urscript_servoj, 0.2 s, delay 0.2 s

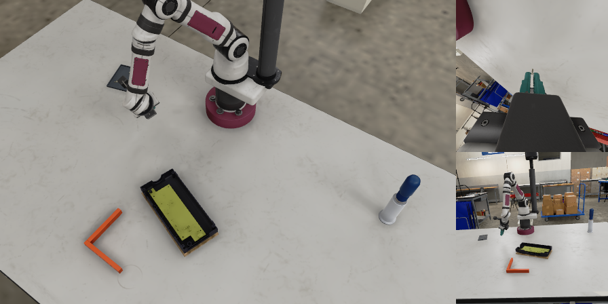R joints 18 35 126 -55 57 -67, 189 -185 68, -47 -36 -81, 85 -42 -31, 6. Camera 766 509 1086, -47 -32 -83, -56 83 0
servoj([0.3147, 0.6116, 2.1926, -0.9668, 1.0001, -1.1768])
rq_move(236)

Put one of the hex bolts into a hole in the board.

servoj([-0.1690, 0.6754, 2.2093, -1.1238, 1.1144, -0.9868])
rq_move(254)
